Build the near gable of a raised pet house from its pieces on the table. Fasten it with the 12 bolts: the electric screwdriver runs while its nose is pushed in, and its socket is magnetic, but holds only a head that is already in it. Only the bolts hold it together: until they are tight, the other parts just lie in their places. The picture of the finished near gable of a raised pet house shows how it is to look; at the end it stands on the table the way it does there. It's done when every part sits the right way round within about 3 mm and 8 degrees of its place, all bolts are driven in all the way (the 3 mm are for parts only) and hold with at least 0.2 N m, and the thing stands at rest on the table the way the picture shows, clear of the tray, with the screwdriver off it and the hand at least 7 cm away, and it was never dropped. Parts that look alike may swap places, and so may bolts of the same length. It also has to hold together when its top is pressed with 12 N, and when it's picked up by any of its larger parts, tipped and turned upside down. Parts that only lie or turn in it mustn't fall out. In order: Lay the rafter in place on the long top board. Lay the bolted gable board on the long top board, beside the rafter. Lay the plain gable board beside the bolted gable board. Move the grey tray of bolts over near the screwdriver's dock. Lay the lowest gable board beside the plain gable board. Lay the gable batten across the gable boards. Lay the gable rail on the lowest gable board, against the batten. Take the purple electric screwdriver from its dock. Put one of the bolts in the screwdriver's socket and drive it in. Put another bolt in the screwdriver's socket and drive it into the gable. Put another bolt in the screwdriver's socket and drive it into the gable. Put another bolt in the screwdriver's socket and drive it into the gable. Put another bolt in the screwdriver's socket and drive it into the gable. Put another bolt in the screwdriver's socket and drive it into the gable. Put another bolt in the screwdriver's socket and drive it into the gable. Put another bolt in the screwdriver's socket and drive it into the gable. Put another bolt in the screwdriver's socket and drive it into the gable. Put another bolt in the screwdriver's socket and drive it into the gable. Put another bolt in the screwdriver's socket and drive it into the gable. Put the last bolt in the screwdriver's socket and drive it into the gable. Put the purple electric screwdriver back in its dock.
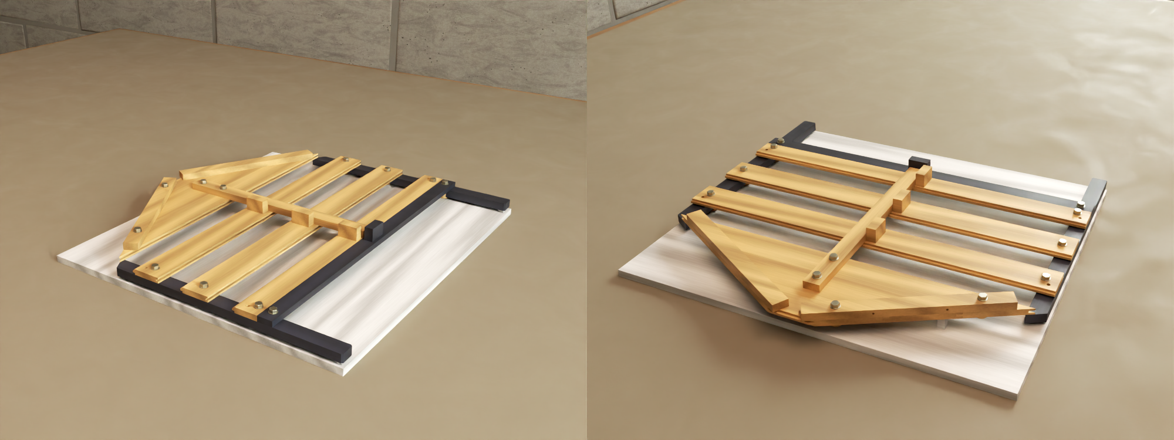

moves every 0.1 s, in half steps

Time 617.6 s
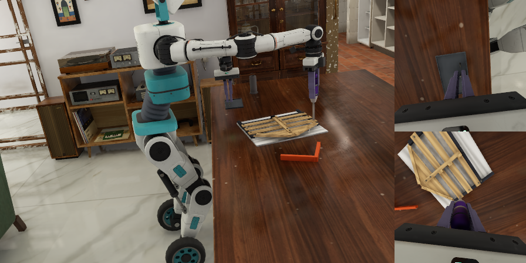C522 R608632640500600499556501583036e537565615 L521658741500600500400500503009e485593807

hold
hold
hold
L500502500500502500505
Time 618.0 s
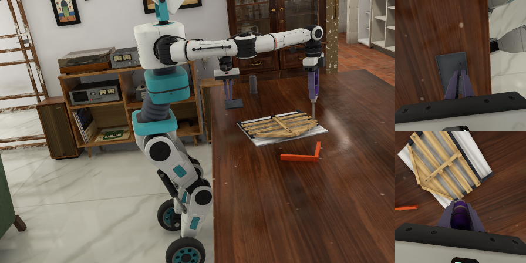C522 R608632640500600499556501583036e537565615 L521658741500600500400500503009e485593807

R500506500 L498508499500510500500
R500504500500500497500 L497514497502514501500
R490502502496500489500 L498514499502510501500
R482500503492500478500 L500512500500504500497
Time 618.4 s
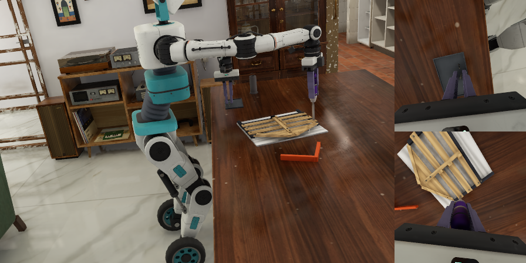C522 R607632641504600497556500583036e535565611 L521661741500600500401500510014e485593806

R475502505493500471500 L502510501
R473506504493502471500 L502508501
R475508505491502470500 L502506501500500500507
R476510504490500471500 L502506501
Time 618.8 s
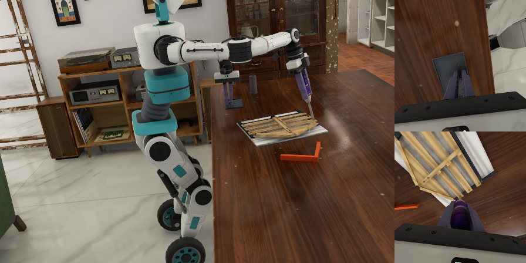C522 R601632642526596491555493583036e528565596 L521662741500600500401500511011e485594806

R485502503495500481500 L500506500
R496492499498500493500 L501504498500500500495
R500472500
R497452503498504499500
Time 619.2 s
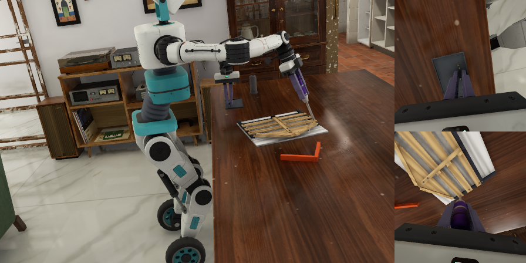C522 R599631642534593489554490583036e526564592 L521663741500600500401500511011e484594806

R482448519502518501500
R469456534502534504500 L498502499500500500497
R458466546502548507500
R450476552504558508500
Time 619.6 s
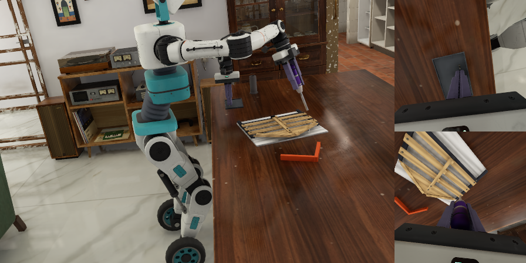C522 R593621649528594483573491568036e530561599 L521663741500600500401500510001e485594806

R447480555506560508500
R448482558508560506500
R448482558508562506500
R446482560509562505500e513474544 L499500502
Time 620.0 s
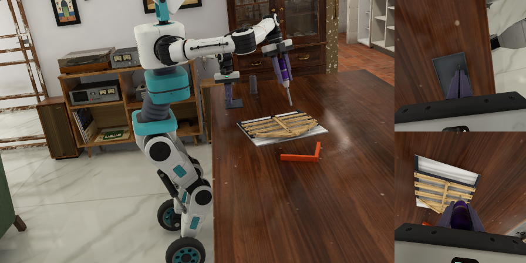C522 R581617661514597478596493528036e535559610 L521663741500600500401500510002e485594806

R446482560510562503500e508452538 L499488502
R446480560510562503500 L499470502500502500500
R448480561510562503500e505482532 L504462498503512500500
R449482559510560500500 L507468498506524499500
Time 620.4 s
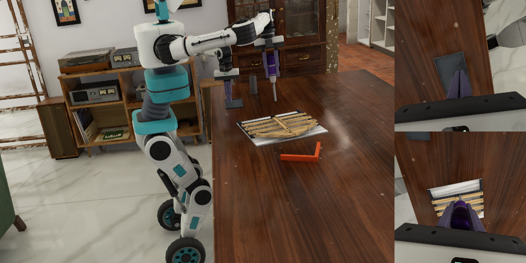C522 R569614674501598481598495480036e536552618 L521658741500600501401500514002e486592806

R451482561510560498500 L513476493508550496500
R450482562510562498500 L522484489512576494500e532472480
R450482562510562498500 L529490487515590491500
R452480562510562498500 L533490485513592490500
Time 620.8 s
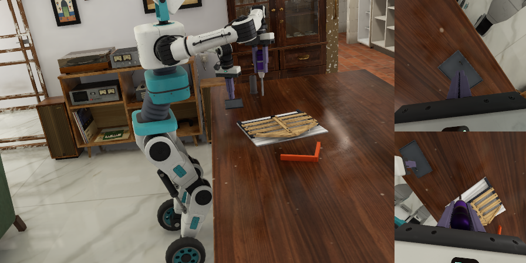C522 R558610687497599489579496438036e537551623 L526654739506600508421500561002e492587802

R451480563509562495500 L532488482510594488500
R450480565509562495500 L531488481508596484500
R454480560508560494500 L529490480504596483500
R457482556507558495500 L529488477501594483500e487474526
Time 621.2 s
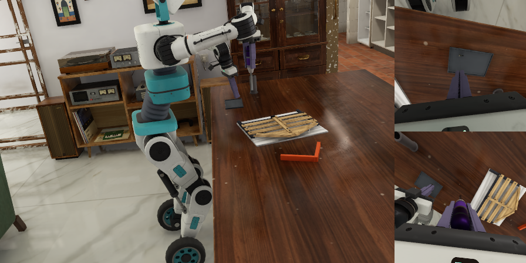C522 R548606701498600497542498409036e537547629 L533652735522597504482500598002e493582803

R470496540504542495500e498484522 L527488476498594483500
R482510522503524497500 L527488473495596483500
R492512509 L526488472493596484500
L523490472491594485500
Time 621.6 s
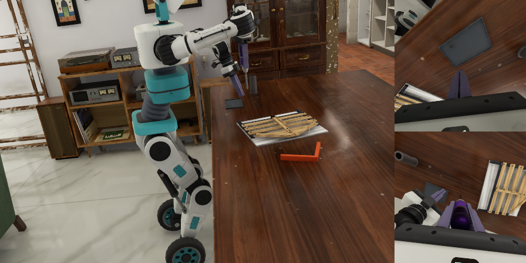C522 R543607707500600500522500402036e537546632 L539649729529594482551500586002e488578809

L520488472485588483500
L517488470478578482500
L512490466468566482500
L509490461457554480500
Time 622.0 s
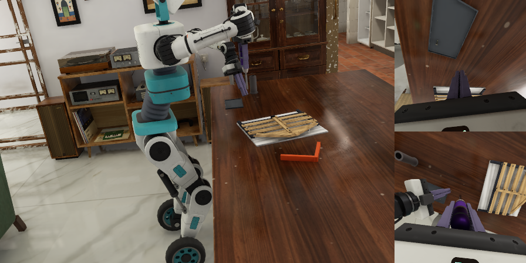C522 R543608707500600500522500402036e537546632 L543647722521585452591501542002e483579814

L506488458445538479500
L504486457437524480500
L501486457431514480500
L500486459427510482500
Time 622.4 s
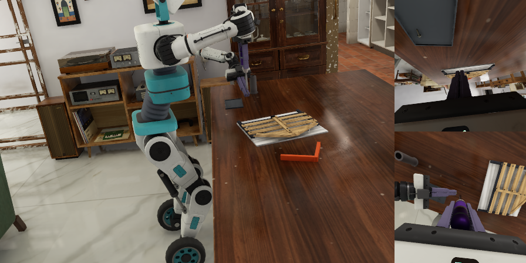C522 R543608707500600500522500402036e537546632 L544644713518551416598501522002e472596814

L499486466436508484500
L496488473450506488500
L495490483469504493500
L496496492487502497500
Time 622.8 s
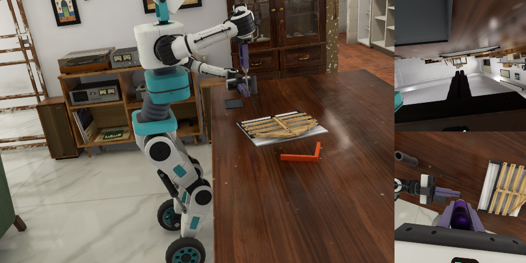C522 R543608707500600500522500402036e537546632 L544642708517514403598500518002e466614805

L500498497
hold
L498500499500500500500
hold
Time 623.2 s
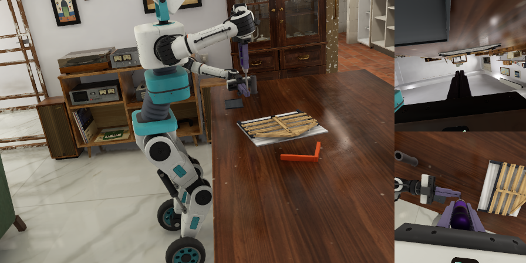C522 R543608707500600500522500402036e537546632 L544641708517513402598500517002e466614805

hold
hold
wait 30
R500498497504502501500
R502498488513502503500
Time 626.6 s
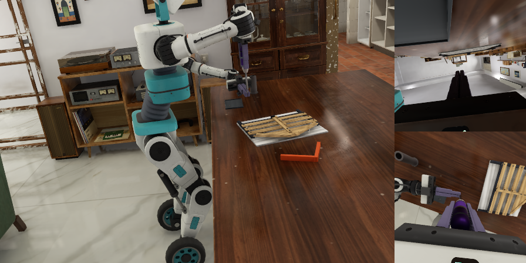C522 R543608707500600501522501402036e537546631 L544641708517513402598500517002e466614805

R504502480520500504500
R506506474527500504500
R506508474529500506500
R504508473531500507500
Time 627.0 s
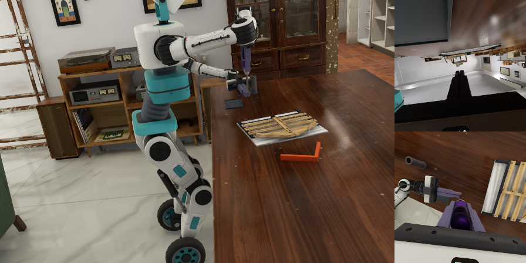C522 R544609702497598520521521404036e536553615 L544641707517513402598500517002e466614805

R502508476526500506500
R501506483516500503500
R501504493507498501500
R500504500
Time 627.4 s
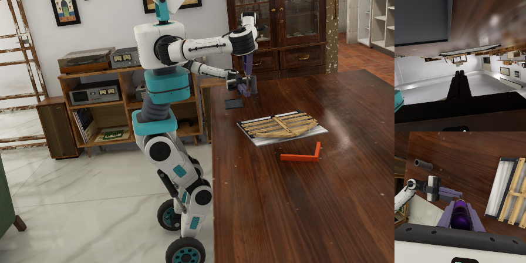C522 R544611698494594534521534408036e532558603 L544641707517513402598500517002e466614805

R500504500
R500504500
R499502502
hold
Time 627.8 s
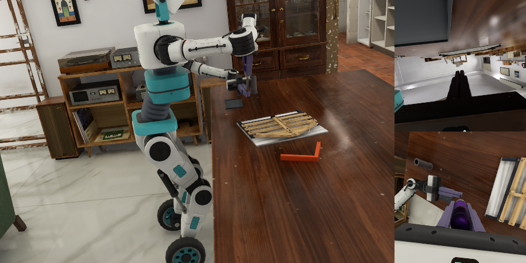C522 R544612698493594534521534408036e532559603 L544641708517513402598500517002e466614805

R499498504497502500500 L500498500
R497496513488502498500
R497494523479496494500
R496496527474490491500
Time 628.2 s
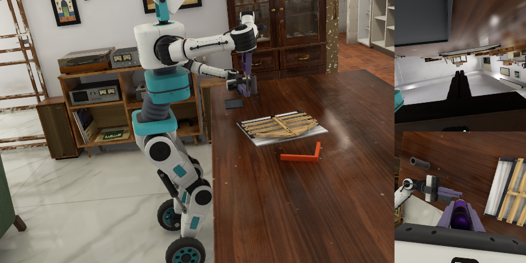C522 R544611701495597525522525406036e535556611 L544642708517513402598500517002e466614805

R496496527472478490500
R497498526473458489500
R498498522478440490500
R500498513485426493500
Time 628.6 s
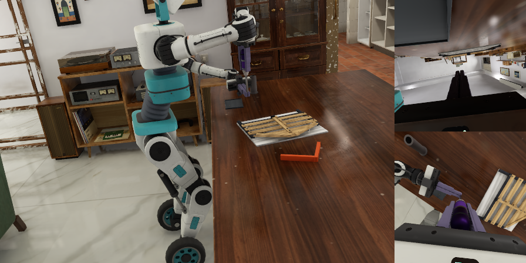C522 R543611706499600503551503414036e538550630 L544641708517513402598500518002e466614805

R501498506493420497500
R503498500498418499500
R501498498501420498500
R503498500501424498500
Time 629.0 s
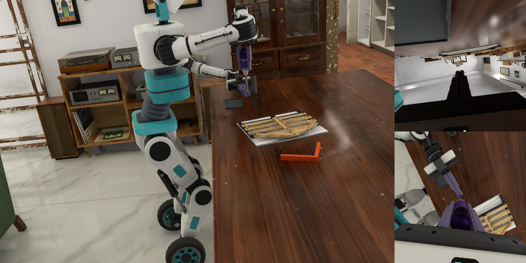C522 R543611707500600499591500459036e538551633 L544641708517513402598500518001e466614805

R503498500500428500500
R502498501500436500500
R502498501501450498500
R502498501501470498500
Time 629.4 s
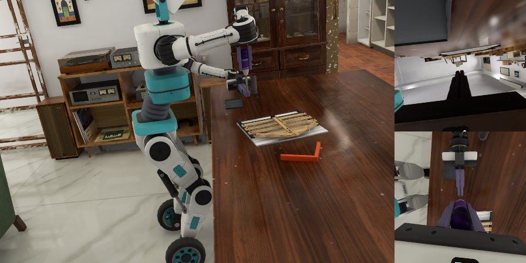C522 R544611707500600499600500505036e538553633 L544641708517513402598500518002e466614805

R502496501500486500500
hold
R500498500501500498500
hold
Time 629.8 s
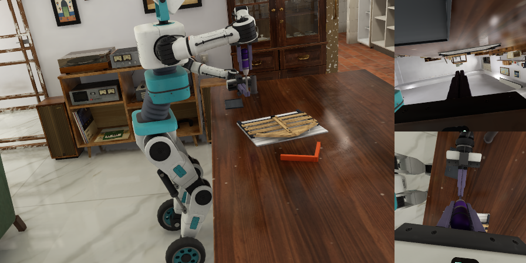C522 R544611707500600499599500512036e538553633 L544641708517513402598500518002e466614805

hold
hold
R500496500
R500494500
hold
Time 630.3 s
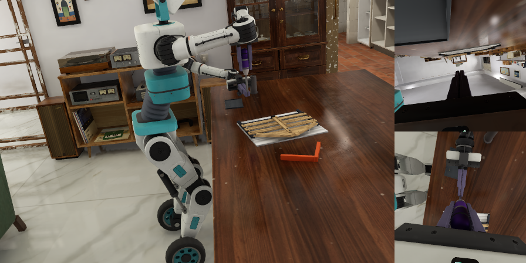C522 R544610707500600499599500511036e538553633 L544641708517513402598500517002e466614805

hold
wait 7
L498502499500500500515
L498502499500500500510
hold
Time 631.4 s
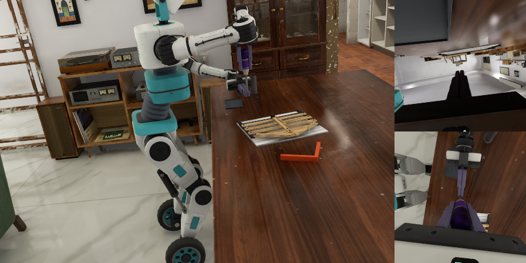C522 R544610707500600499599500511036e538553633 L544641707518512402598500518002e466615804

hold
hold
hold
R500496500 L500500503
R500486497 L498498512503500500500
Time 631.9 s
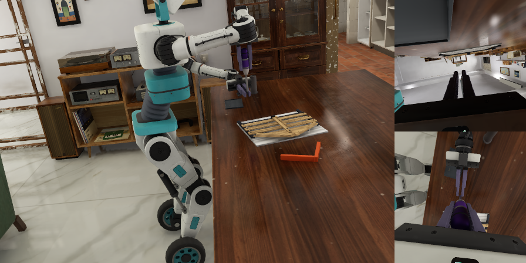C522 R544610707500600499599500511036e538553633 L544641707517513402598500517012e466615804

R503476490 L497498523509500502500
R512482469500498500500e496488471 L497506526529498506500
R520496447500494500500 L500514526551494510500
R528506427500494500500 L503516528564492513500
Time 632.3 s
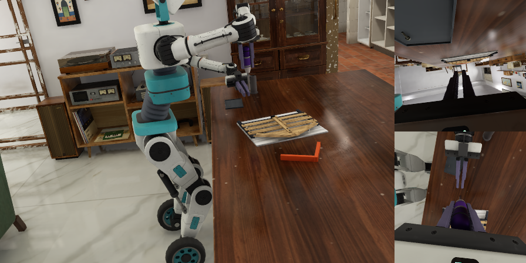C522 R547607701501600499599500513036e538551627 L543643713518534408598500519012e467605812

R531508417499494502500 L502516533570492516500
R535510410499492502500 L494516539573494518500
R536510405500492500500 L486516543576498518503
R537510404500492500500 L472518547573506515500
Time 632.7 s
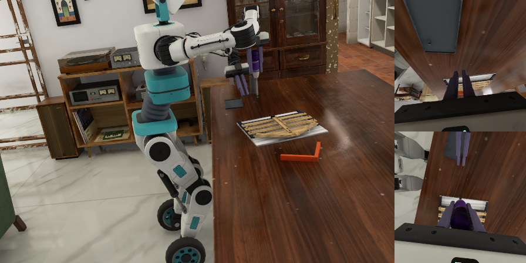C522 R554610681500600500598500519036e534555610 L541647720514578440597500523012e481581815

R539510405500492500500 L456518551570518513500
R540510403500494500500 L435520555565532509500e550448464
R538506402498494499500 L423522556559540507495
R538506402497492500500 L431524547549538504500
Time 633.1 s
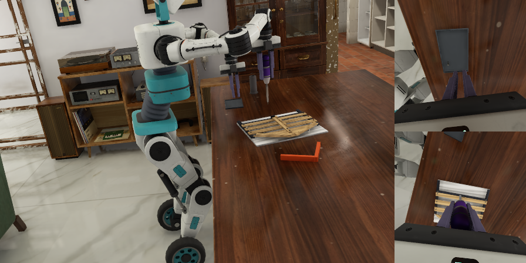C522 R563612660500600500597500524036e527557594 L529651732501598482600499502015e491570808

R540508406497492500500 L448528535536530501500
R540510406500492500500 L468530520520518501504
R539510405500492500500 L485532509509508502515
R537508407498494499500 L493522502
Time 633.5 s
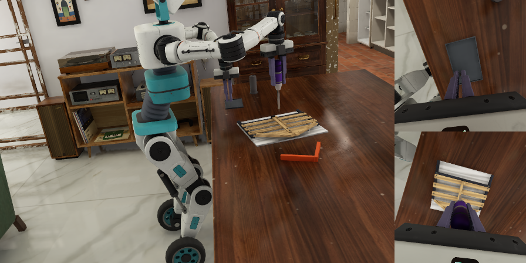C522 R572615639499600500595501530036e521560585 L521657737500600500599500487009e494570805

R536508408498494499500e476498473
R537508407498492499500
R537508407500492500500 L500500500500500500504
R536514418500494500500 L500502500
